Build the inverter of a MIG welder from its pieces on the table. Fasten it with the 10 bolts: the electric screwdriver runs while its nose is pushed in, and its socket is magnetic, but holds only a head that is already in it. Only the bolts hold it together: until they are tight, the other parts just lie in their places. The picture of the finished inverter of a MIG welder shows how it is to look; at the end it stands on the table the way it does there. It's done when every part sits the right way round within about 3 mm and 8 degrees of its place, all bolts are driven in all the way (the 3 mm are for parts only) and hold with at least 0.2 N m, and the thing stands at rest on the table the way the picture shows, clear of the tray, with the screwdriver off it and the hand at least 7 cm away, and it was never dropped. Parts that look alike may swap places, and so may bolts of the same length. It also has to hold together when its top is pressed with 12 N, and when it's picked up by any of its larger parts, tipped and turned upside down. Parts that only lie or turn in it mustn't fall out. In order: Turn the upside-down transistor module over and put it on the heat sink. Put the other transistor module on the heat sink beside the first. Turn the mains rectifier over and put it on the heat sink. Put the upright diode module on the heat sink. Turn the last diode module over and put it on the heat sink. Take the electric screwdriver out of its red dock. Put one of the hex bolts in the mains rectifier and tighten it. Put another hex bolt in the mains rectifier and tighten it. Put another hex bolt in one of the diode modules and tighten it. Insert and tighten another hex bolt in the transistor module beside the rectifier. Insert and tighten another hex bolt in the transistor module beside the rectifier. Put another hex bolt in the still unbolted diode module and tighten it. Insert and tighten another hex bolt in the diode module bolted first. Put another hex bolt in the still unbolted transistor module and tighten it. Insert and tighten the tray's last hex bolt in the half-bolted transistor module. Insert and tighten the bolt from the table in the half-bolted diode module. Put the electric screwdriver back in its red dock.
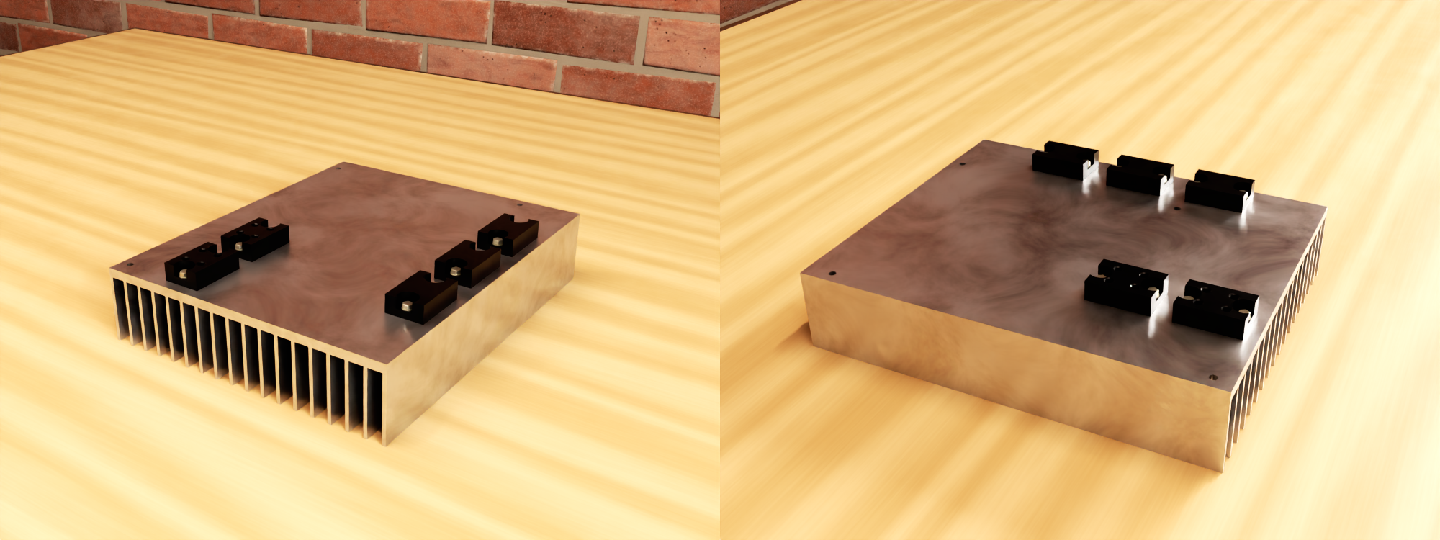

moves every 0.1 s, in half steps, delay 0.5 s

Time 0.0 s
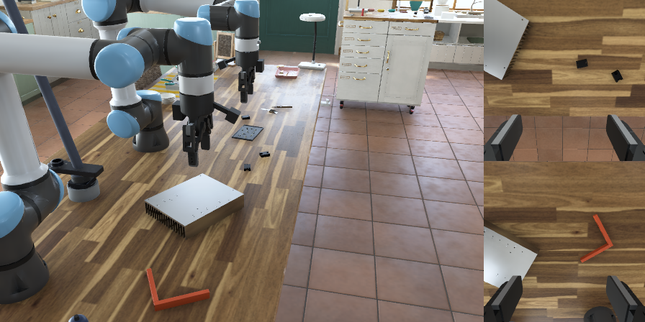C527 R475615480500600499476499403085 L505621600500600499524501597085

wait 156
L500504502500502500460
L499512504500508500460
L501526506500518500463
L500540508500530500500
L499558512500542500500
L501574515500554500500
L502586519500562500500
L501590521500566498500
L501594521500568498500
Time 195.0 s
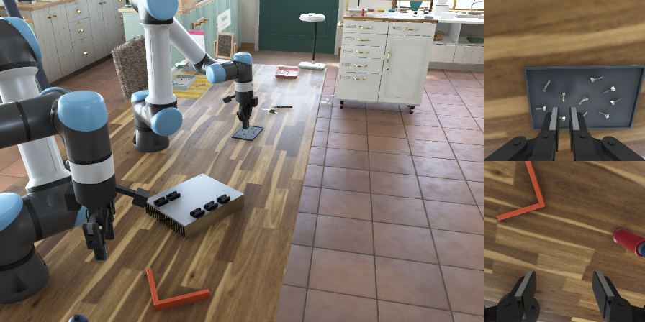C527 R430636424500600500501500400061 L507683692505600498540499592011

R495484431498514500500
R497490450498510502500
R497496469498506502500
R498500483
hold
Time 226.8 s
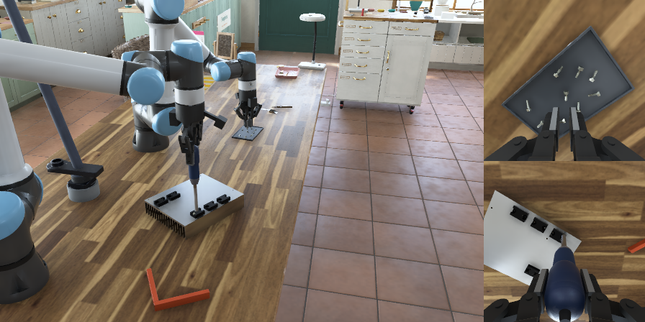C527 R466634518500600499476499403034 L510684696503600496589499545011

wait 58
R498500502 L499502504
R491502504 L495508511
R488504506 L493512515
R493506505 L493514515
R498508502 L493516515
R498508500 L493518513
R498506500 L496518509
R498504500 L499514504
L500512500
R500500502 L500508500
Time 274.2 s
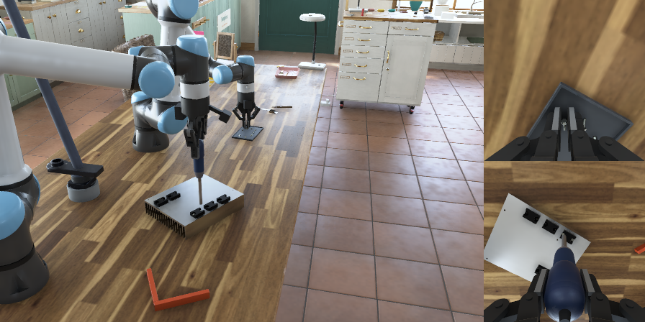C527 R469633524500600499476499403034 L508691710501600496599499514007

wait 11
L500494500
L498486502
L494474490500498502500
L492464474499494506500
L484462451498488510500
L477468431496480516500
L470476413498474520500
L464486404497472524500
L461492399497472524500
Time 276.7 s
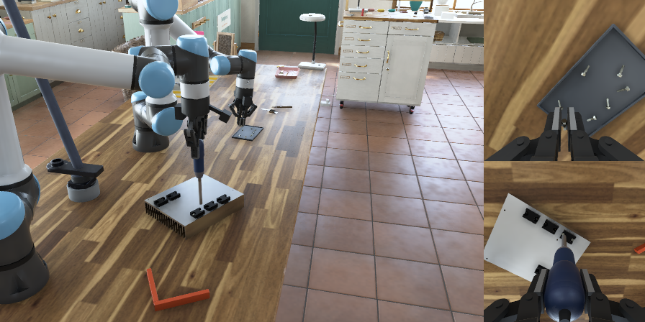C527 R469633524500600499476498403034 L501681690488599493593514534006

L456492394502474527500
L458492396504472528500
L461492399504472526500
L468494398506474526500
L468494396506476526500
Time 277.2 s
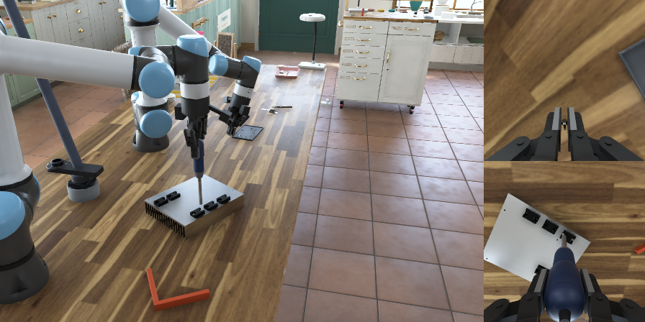C527 R469633524500600499476498403034 L490679661469594489576532557006

L466496396508476526500
L464492397508474526500
L463488399508476526500
L463488399510476527500
L466492398512478529500
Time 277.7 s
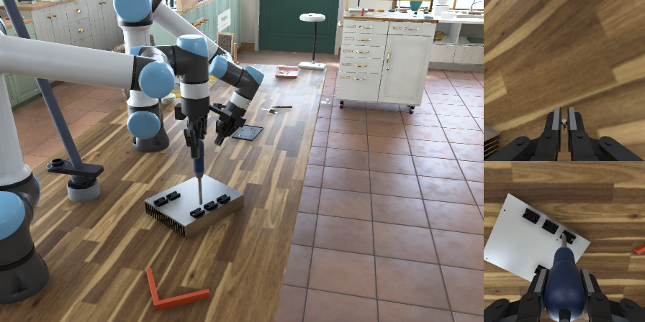C527 R469633524500600499476498403034 L479677633451586484551543575006

L465494394512478529500
L463494393512478527500
L461492393514480528500
L463490393514480528500
L465490394516482528500
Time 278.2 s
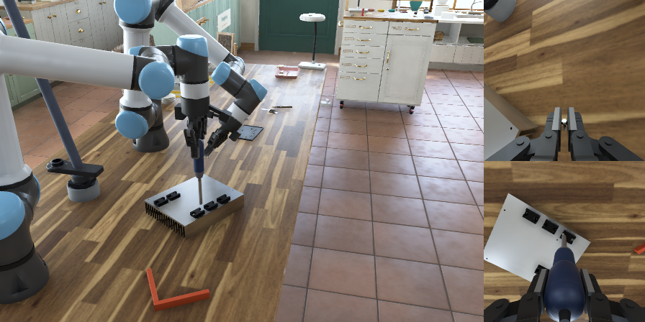C527 R469633524500600499476498403034 L469674606436574480523543587006

L464492396516482528500
L464494397516482530500
L466494398516484530500
L465496402518486529500
L466498406517488526500
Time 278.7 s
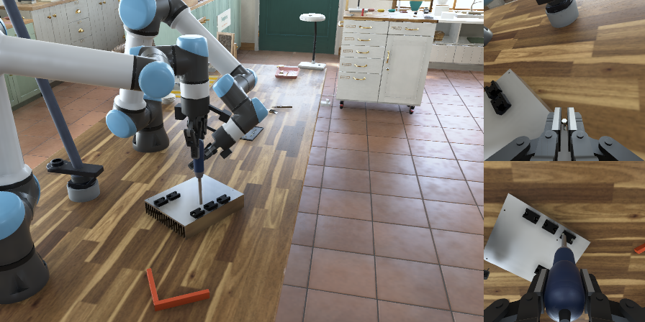C527 R469633524500600499476498403034 L458672577422559477497532595006

L465506420514490522500
L464514441509492516500
L473518465504494509500
L485518484
L493512494
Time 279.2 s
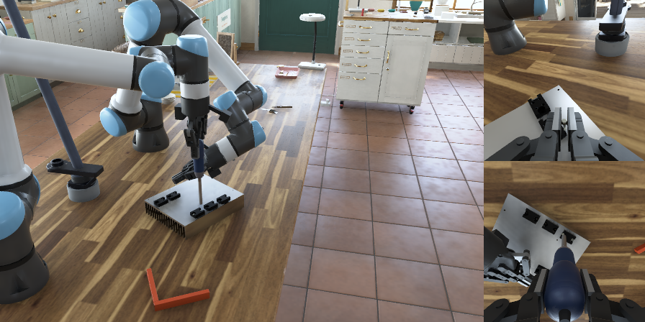C527 R469633524500600499476498403034 L448670549412541475478511597006

hold
hold
L500500500
hold
hold
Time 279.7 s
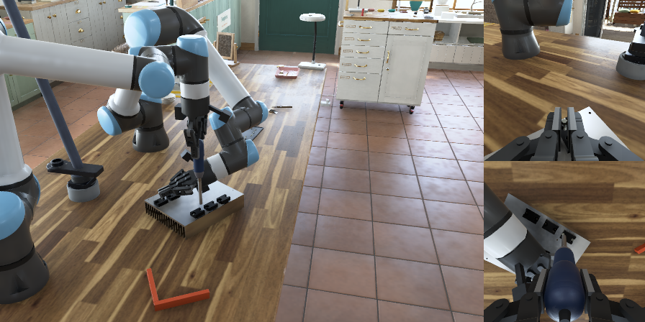C527 R469633524500600499476499403034 L440673536409532473472501596006

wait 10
L495500497
L487498493
L486502491
L489508493
L493512496
L498510500
L500508500
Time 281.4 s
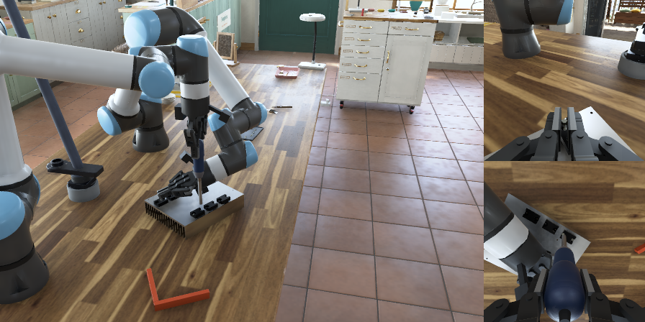C527 R469633524500600499476499403034 L440673535409532473472501596006

hold
L500502500
L500502498
L498502498
L496502499
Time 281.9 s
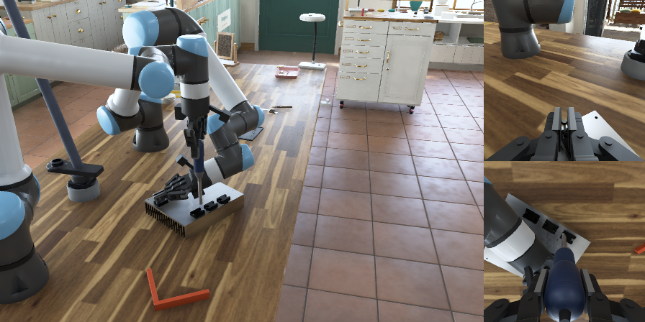C527 R469633524500600499476499403034 L437675534409532473472501596006

L495500503
L497502503
hold
hold
hold
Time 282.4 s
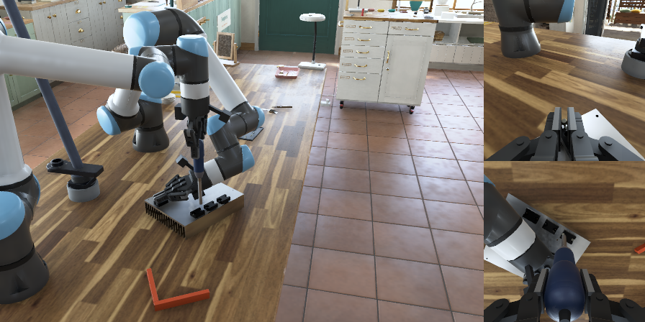C527 R469633524500600499476499403034 L437676534409532473472501596006

hold
hold
hold
hold
hold
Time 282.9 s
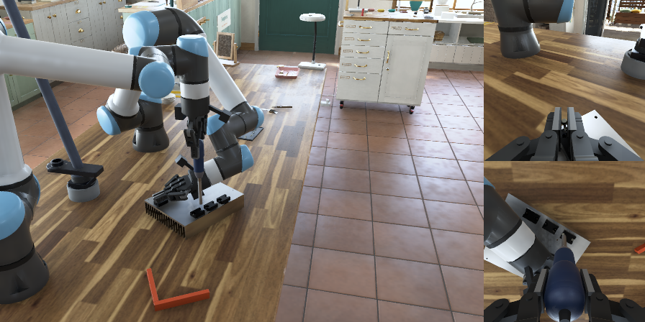C527 R469633524500600499476499403034 L437676534409532473472501596006

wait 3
L502502500
hold
hold
L502502500
hold
L500502500
L498502500
hold
L498502498
hold
L500502498
hold
L500502500
hold
hold
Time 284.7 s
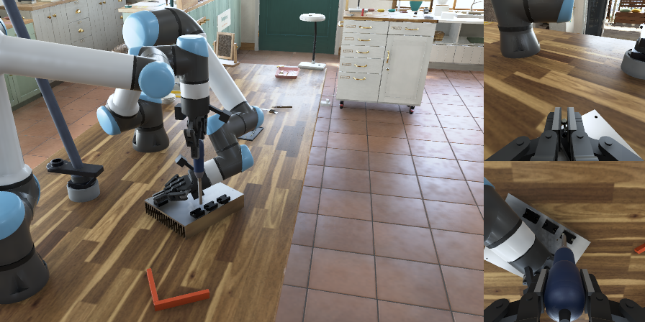C527 R469633524500600499476499403034 L437676534409532473472501596006

hold
hold
hold
hold
hold
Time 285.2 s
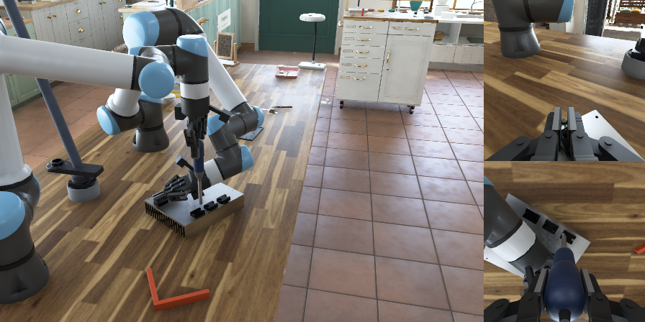C527 R469633524500600499476499403034 L437676534409532473472501596006

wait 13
L500502500500500500515
L500502500500500500504
hold
hold
L502498500
L507494504
R498498500 L515492507
R493496503 L526488520495502495500
R485494505 L537486537490506490500
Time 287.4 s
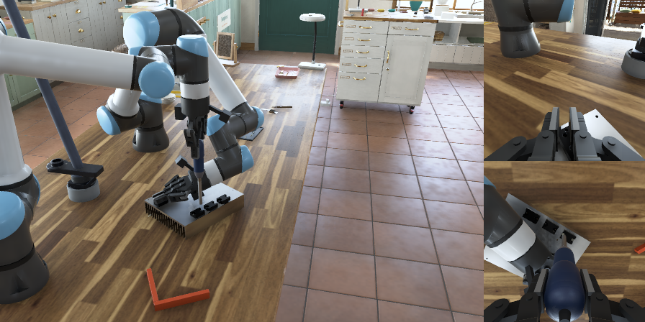C527 R469633524500600499476499403034 L437676534409532473472501596010

R467492511 L542488559484508482500
R449492515 L544494580479512475500
R434492520 L541500591476514470500
R421498525 L538504597475516468500
R414500528 L538504597475520466500
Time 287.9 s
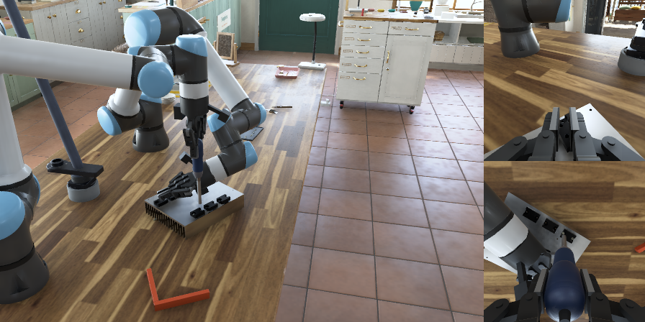C527 R468632524500600499476499403034 L441674537410534473473504596011

R415500530 L542504598477522466500
R431500525 L542506598477524466500
R449504517 L541508599477526466500
R472506508 L543506600479526467500
R489508502 L543504598481528467500
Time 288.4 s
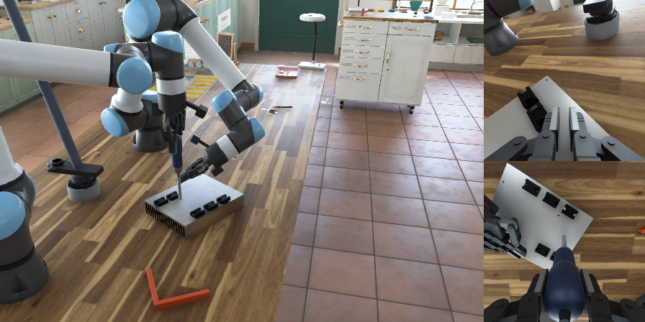C527 R451631530500600499476499403034 L452673560418550474489531595010

L544506596483530467500
R500500500 L546508596483530467500
R500498500 L546506595485530468500
L544504594487532468500
L543506598487534466500
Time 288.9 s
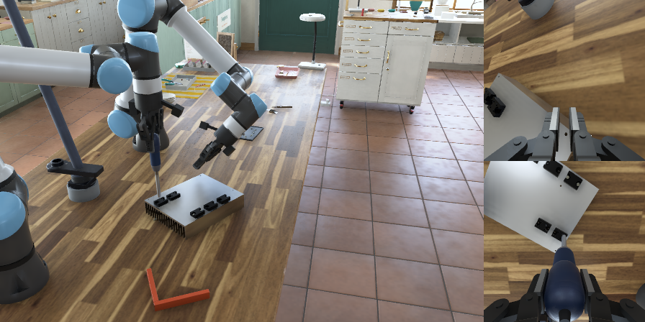C527 R437633534500600499476499403034 L464675587431568477521550584010

L541508599489534469500
L541510601491536469500
L541510601493536470500
L543508600494536470500
L545508600496536470500
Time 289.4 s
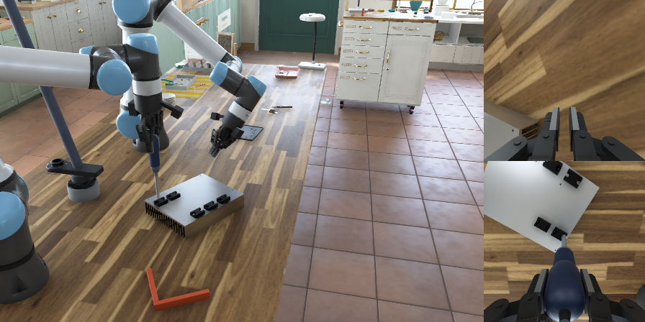C527 R437634534500600499476499403034 L477676613448583481557551565011

L547504601496538470500
L547502601498538471500
L545502598500538471500
L544504594502538472500
L543508592504536474500
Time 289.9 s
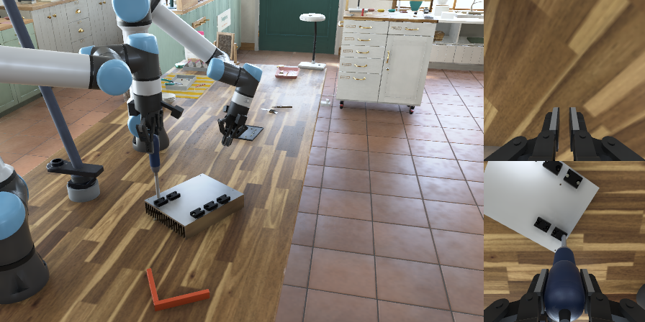C527 R437633534500600499476499403034 L488679641468594486586535537010

L536512584503532476500
L526512567504526480500
L518512549505520487500
L511514525504510493500
L504514509
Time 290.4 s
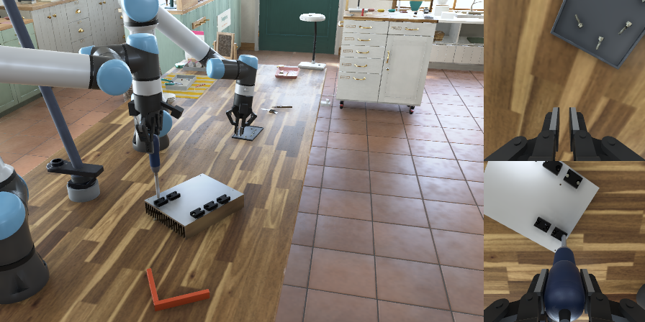C527 R437633534500600499476499403034 L501680667489599492599511503010

L502508500
hold
hold
hold
hold
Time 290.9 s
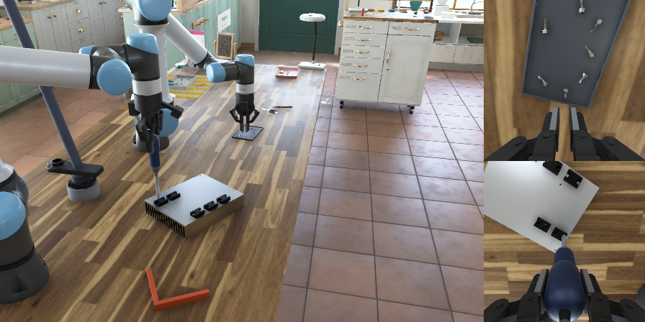C527 R437633534500600499476499403034 L506683681500600495599499485011

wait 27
L501502504500504500500
L501508513500508500500
L502512519500510500500
L504514519500510500500
L504514517
L503518513500504500500
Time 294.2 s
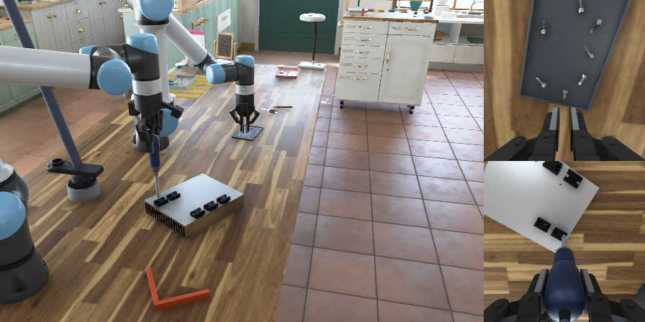C527 R437633534500600499476499403034 L506684681500600496599499485010

L503518507
L502516502
L500510500
L500506500
L500506500
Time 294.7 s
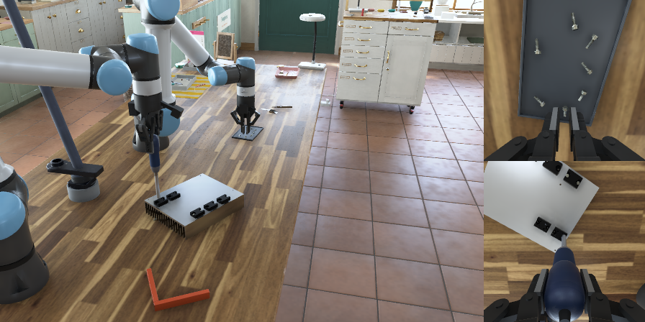C527 R437633534500600499476499403034 L507687686500600496598499478010

L500506500
hold
hold
L500500500500500500497
hold
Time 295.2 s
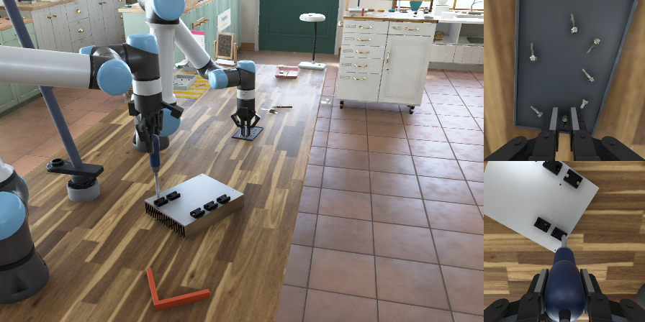C527 R437633534500600499476499403034 L507690686500600496597499477011

hold
L500502500500500500497
hold
hold
hold
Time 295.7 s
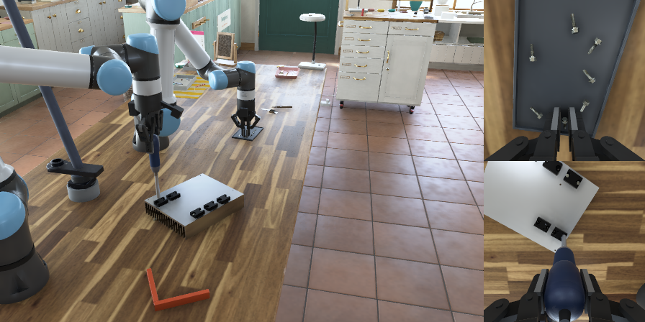C527 R437633534500600499476499403034 L507691686500600496597499477006

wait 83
L500502500500500500504
hold
hold
hold
L500500500
L500494500
L500486500
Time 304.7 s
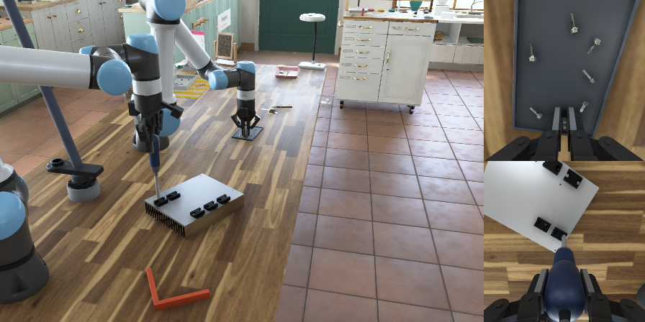C527 R437633534500600499476499403034 L507691686500600496597499477008

L498476491
L494466480
L495470476
L494480480
L496490489
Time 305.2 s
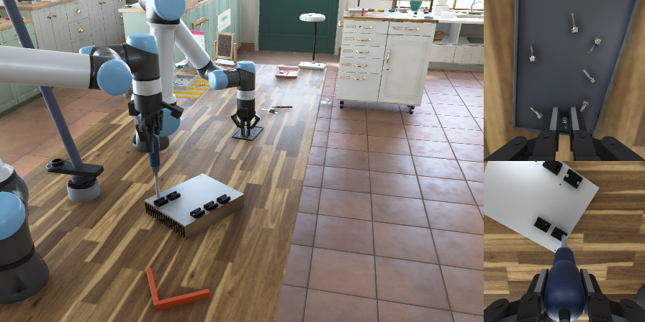C527 R437633534500600499476499403034 L507691686500600496597499477010

L499496496
hold
hold
L500500500
hold
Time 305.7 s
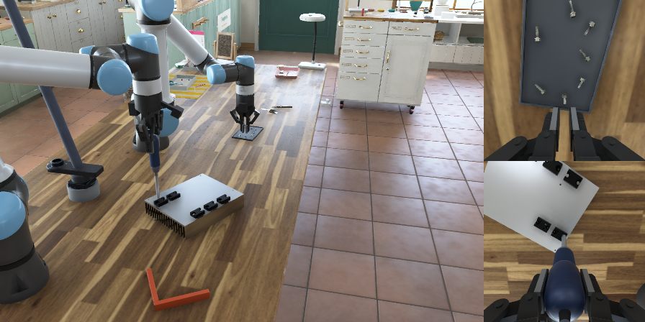C527 R437633534500600499476499403034 L506684682500600496597499477010

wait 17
L501504504500498500500
L501510515500494500500
L502514519500494500500
L502514517500494500500
L503514515500494500500
L501518515
L500518510
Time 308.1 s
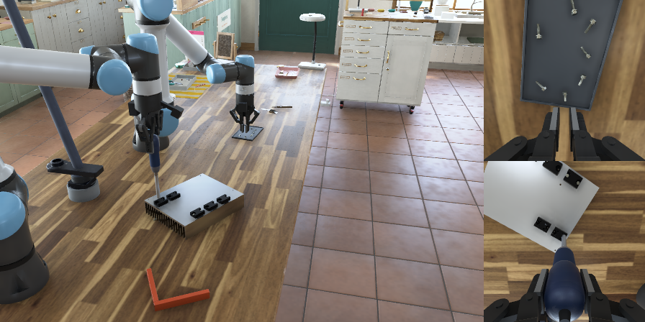C527 R437633534500600499476499403034 L506684682500600496598499478010

L501514504
L502510500
L502508498
hold
L500504500
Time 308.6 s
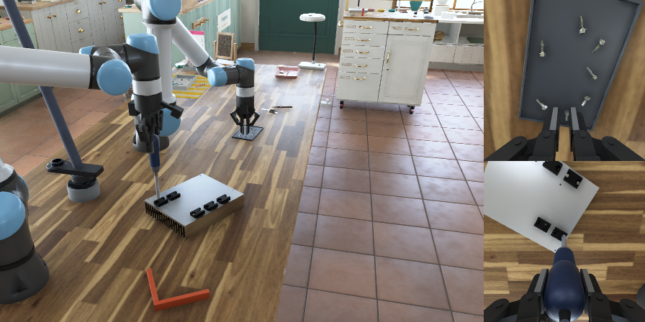C527 R437633534500600499476499403034 L506688686500600495598499483010

hold
hold
hold
L500500500500500500497
hold
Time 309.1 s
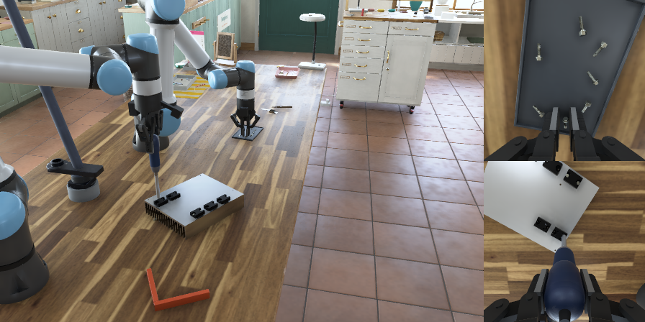C527 R437633534500600499476499403034 L507690687500600495598499483010

hold
hold
hold
L500500500500500500497
hold
hold
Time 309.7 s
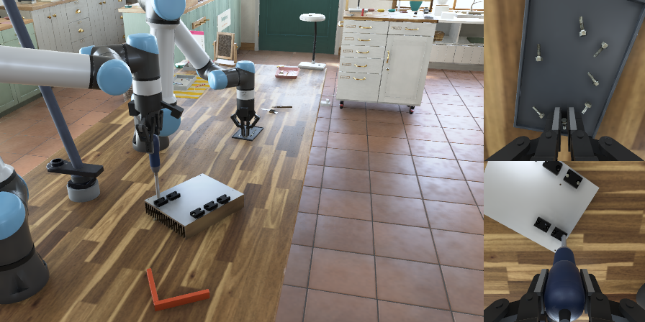C527 R437633534500600499476499403034 L507691687500600495598499483007

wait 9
L500492502
L498482500
L496470491502496502500
L491460477501492506500
L483462455501484513500
L475470431504476517500
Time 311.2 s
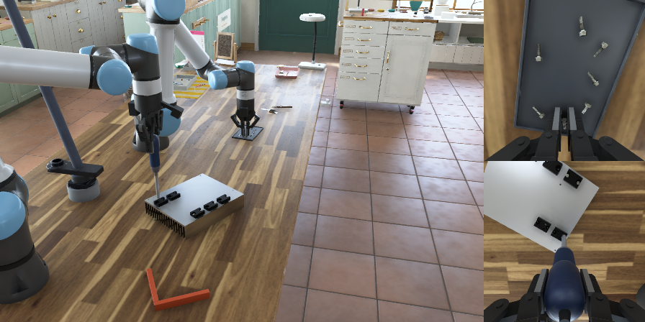C527 R437633534500600499476499403034 L507691687500600495598499483006

L467482411505472522500
L463488401507470524500
L463490399506468526500
L463488399508468526500
L463488399509468525500
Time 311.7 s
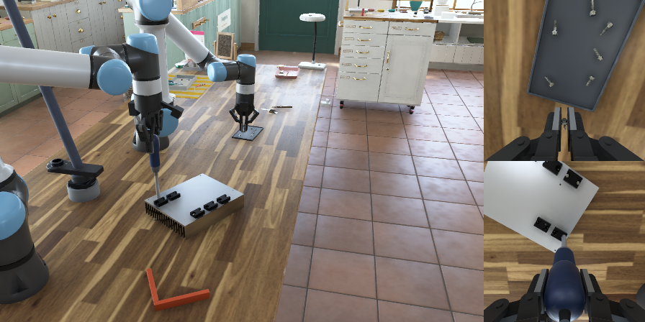C527 R437633534500600499476499403034 L504682679494600496600506492006

L463490401511468525500
L461490401513468525500
L461492399513468525500
L461492399515470526500
L463494401515470526500
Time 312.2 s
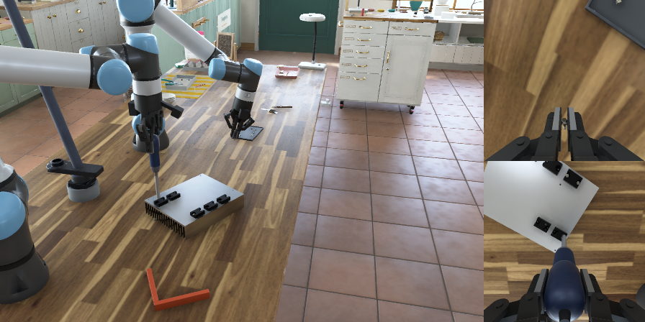C527 R437633534500600499476499403034 L494679653473596500594526522006

L461494399517470524500
L462492397519472525500
L462490397519472525500
L461490399521472523500
L461492399523474524500
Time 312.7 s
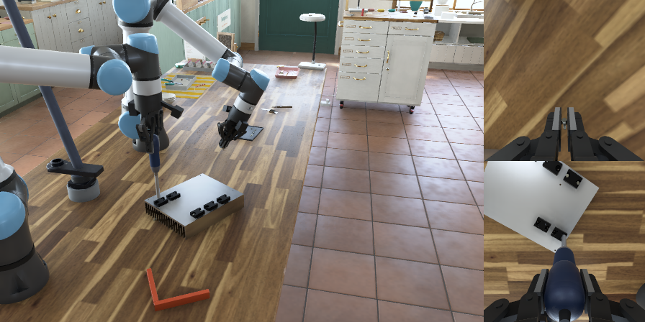C527 R437633534500600499476499403034 L483676626452588502576540551006

L461494399523474524500
L461496399523474524500
L463496399523476524500
L466494398525478524500
L466492396527478525500
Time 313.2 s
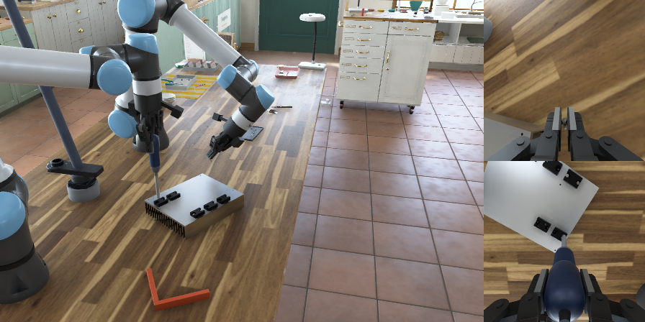C527 R437633534500600499476499403034 L472673599434575504551540576006

L463494399529480525500
L462496405529482525500
L463498410528484523500
L466500414524486520500
L467508435519488515500
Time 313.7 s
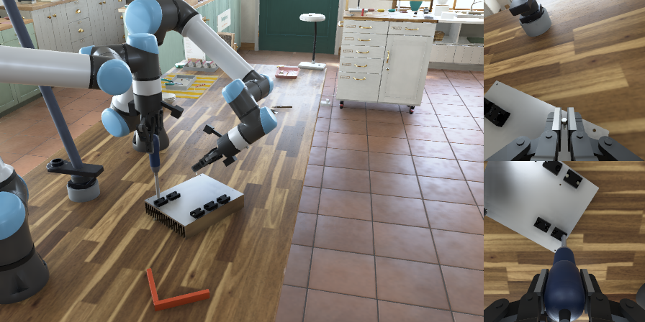C527 R437633534500600499476499403034 L462671571420559505526527593006

L468514458514492511500
L474516478
R500498500 L483512492
L492508498
L498504500500498500500
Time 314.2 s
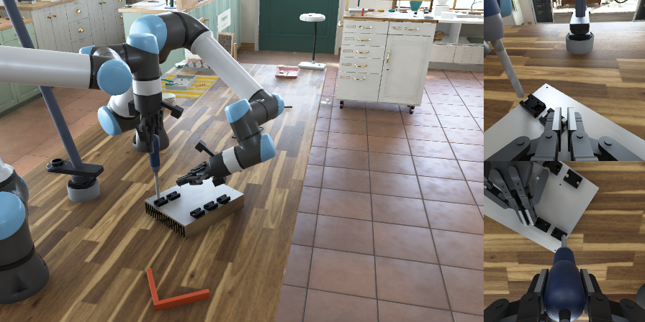C527 R437633534500600499476499403034 L452670547409541507510505599006

hold
hold
hold
hold
hold
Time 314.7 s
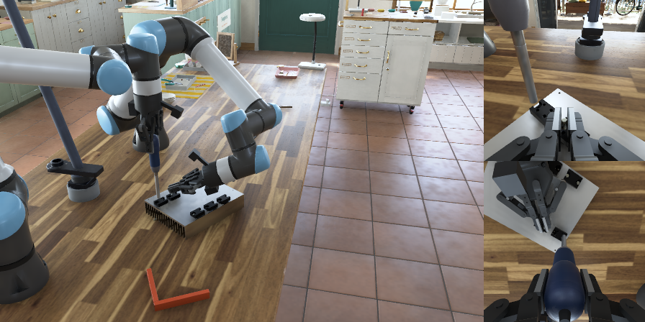C527 R437633534500600499476499403034 L447673543408538506507501600006

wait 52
L496500499
L491500496
L489504495
L493508496
L497510497
L498508500
L498506500
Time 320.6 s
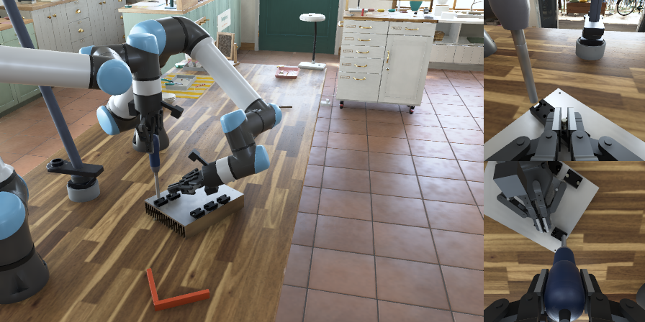C527 R437633534500600499476499403034 L447673543408538506507501600006

L500506500
hold
L502504500
L500504500
L498504500
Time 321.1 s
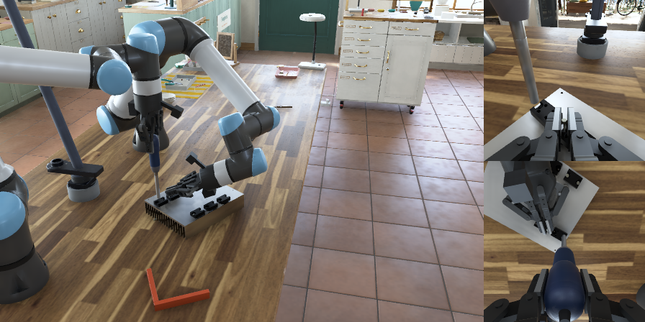C527 R437633534500600499476499403034 L445675542408538506507500600006

L498504502
L500504502
hold
hold
L500506500
hold
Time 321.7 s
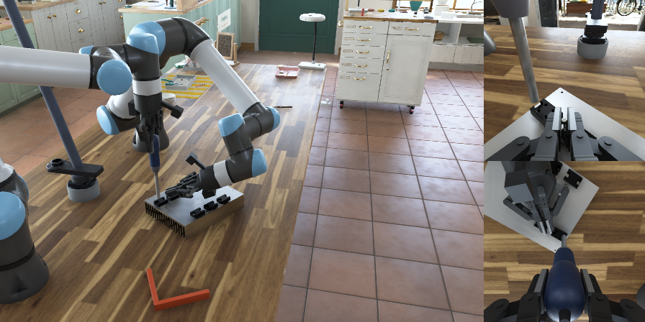C527 R437633534500600499476499403034 L445676542407537506507501600006

hold
hold
hold
hold
hold
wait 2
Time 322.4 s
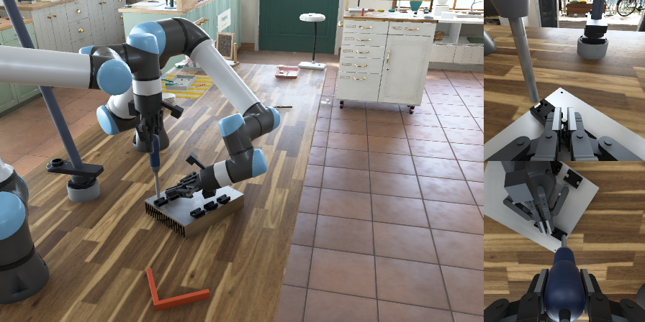C527 R437633534500600499476499403034 L445676542407537506507501600006

hold
L502506500
hold
L502504502
L500504502
hold
hold
L500504500
hold
hold
L502504500
hold
L502504502
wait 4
